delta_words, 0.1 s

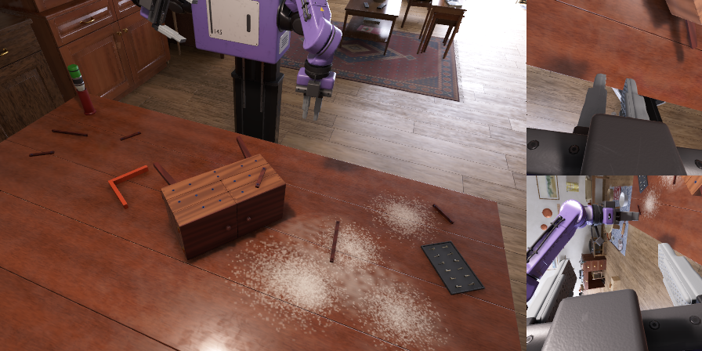R -199 310 924, 84 31 -44, -39 91 -12, 94. L 149 512 798, 0 100 0, -97 0 26, 20. Base. Camera 785, 2 69 73, 100 -3 0

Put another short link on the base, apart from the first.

R left 47 down 55 away 30 tipaway 17 ccw 3 tipleft 12 L right 0 tipaway 0
